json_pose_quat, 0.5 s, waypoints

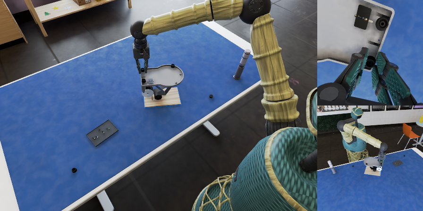R 801 -340 220, 0 1 -100, 87 50 0, 19. Base. Camera 395 410 981, 23 -57 -79, -92 -38 0
{"arm": {"position": [0.801, -0.340, 0.220], "rotation": [0.003, -0.500, -0.866, -0.003], "gripper": 0.019}, "base": [0.000, 0.000, 0.000]}

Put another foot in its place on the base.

{"arm": {"position": [0.802, -0.342, 0.218], "gripper": 0.011}}
